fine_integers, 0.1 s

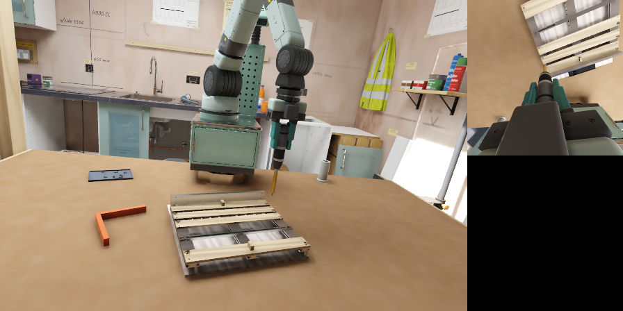R 327 146 996, 0 -1 -100, 13 -99 1, 31. Camera 1062 -43 1160, -96 8 -27, 5 99 11
32724,14569,99566,31301,2000,27,3084

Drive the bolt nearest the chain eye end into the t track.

37213,15707,100108,31307,2003,64,0
